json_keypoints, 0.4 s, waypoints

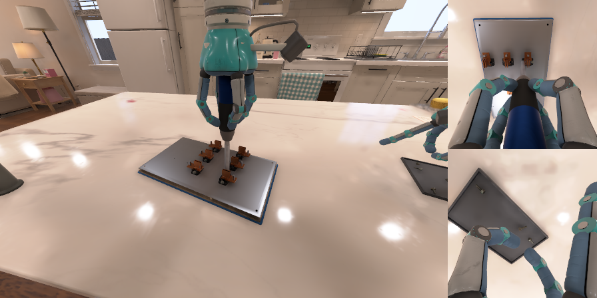R 496 -468 49, 0 0 -100, 91 -42 0, 12, tips 0 -13 111, 92 0 112, 0 13 111, -94 0 110. L 419 21 157, 0 -1 -100, -91 -40 1, 23, tips 0 20 121, 17 0 122, 0 -17 121, -19 0 122. Base. Camera 165 7 262, 83 7 -56, 8 -100 0
{"right": {"points": [496.3, -468.3, 169.4, 481.8, -461.4, 49.4, 511.0, -475.0, 49.4], "thumb": [0.0, -13.0, 111.0], "index": [92.1, 0.0, 112.1], "middle": [0.0, 12.6, 111.2], "ring": [-94.1, 0.0, 110.4]}, "left": {"points": [418.8, 22.9, 277.1, 398.7, 12.7, 157.3, 438.4, 30.2, 157.0], "thumb": [0.0, 19.6, 121.4], "index": [17.3, 0.0, 121.7], "middle": [0.0, -17.2, 121.4], "ring": [-19.4, 0.0, 121.6]}, "base": [0.0, 0.0, 0.000]}

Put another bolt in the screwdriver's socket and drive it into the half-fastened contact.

{"right": {"points": [496.7, -468.4, 169.2, 482.2, -461.4, 49.2, 511.2, -475.0, 49.2], "thumb": [0.0, -12.9, 111.0], "index": [96.0, 0.0, 108.2], "middle": [0.0, 12.5, 111.3], "ring": [-96.9, 0.0, 107.8]}, "left": {"points": [418.7, 23.5, 273.8, 405.3, 16.3, 153.9, 431.3, 27.8, 153.7], "thumb": [0.0, -7.5, 103.4], "index": [-21.7, -3.0, 89.7], "middle": [-1.0, 21.7, 85.5], "ring": [20.6, -3.0, 88.7]}}
